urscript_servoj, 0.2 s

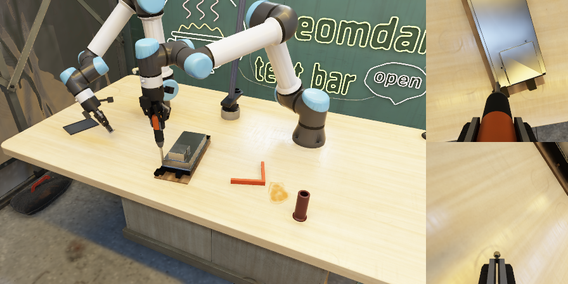R joints -35 5 130 111 61 -10, 466 -401 75, -1 60 -80, 53 68 51, 2. L joints 33 28 72 99 90 -156, 554 -65 228, -2 2 -100, 17 99 1, 35. Camera 1407 564 811, -76 -36 -54, -43 90 0
servoj([-0.6171, 0.0902, 2.2694, 1.9407, 1.0646, -0.1722]) # right
rq_move(250) # right
servoj([0.5825, 0.4888, 1.2553, 1.7193, 1.5728, -2.7312]) # left
rq_move(152) # left

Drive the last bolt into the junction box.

servoj([-0.5806, 0.1198, 2.2720, 1.8883, 0.9413, -0.0046]) # right
rq_move(255) # right
servoj([0.5820, 0.4900, 1.2639, 1.7291, 1.5711, -2.7324]) # left
rq_move(180) # left
